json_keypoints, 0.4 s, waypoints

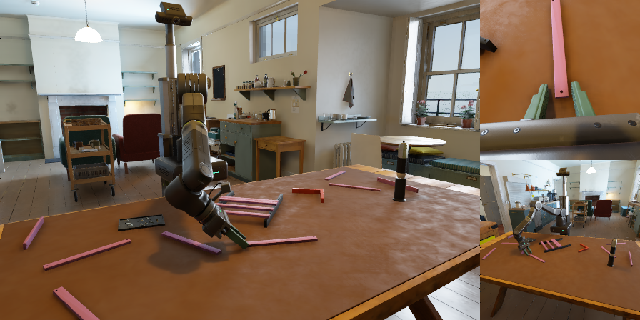R 721 -141 16, 27 67 -70, 93 -37 0, 34. Base. Camera 1469 -598 415, -84 51 -19, 52 85 -1
{"arm": {"points": [688.2, -220.9, 99.1, 695.8, -131.0, 15.6, 745.6, -151.0, 15.8]}, "base": [0.0, 0.0, 0.000]}

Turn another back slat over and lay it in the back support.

{"arm": {"points": [688.5, -221.0, 98.8, 701.8, -133.4, 15.3, 739.5, -148.6, 15.2]}, "base": [0.4, 0.1, 0.000]}
